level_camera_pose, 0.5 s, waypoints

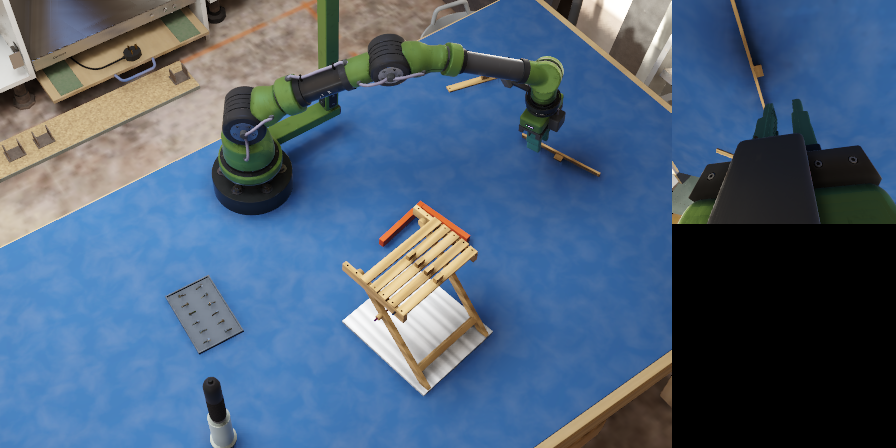R 429 1521 1316, 12 99 11, -57 16 -80, 23. Camera 1605, 0 81 59, 100 0 0
R607880579512599511443516420023

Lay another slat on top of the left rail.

R610889594515597519442524422023
